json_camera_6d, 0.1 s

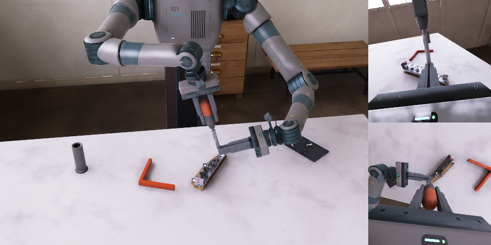R 89 -13 1451, 28 76 58, -96 25 13, 35. L 138 102 1533, -96 26 13, -4 -57 82, 3. Base. Camera 1032, -1 -82 -57
{"right": {"position": [0.089, -0.013, 1.451], "rotation": [0.050, 0.593, -0.804, -0.960, 0.252, 0.126], "gripper": 0.035}, "left": {"position": [0.138, 0.102, 1.533], "rotation": [-0.285, -0.781, -0.555, -0.042, -0.569, 0.822], "gripper": 0.003}, "base": [0.000, 0.000, 0.000]}

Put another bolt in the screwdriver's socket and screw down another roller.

{"right": {"position": [0.088, -0.014, 1.450], "rotation": [0.049, 0.595, -0.803, -0.959, 0.253, 0.129], "gripper": 0.025}, "left": {"position": [0.137, 0.101, 1.532], "rotation": [-0.280, -0.783, -0.555, -0.041, -0.568, 0.822], "gripper": 0.001}, "base": [0.000, 0.000, 0.000]}
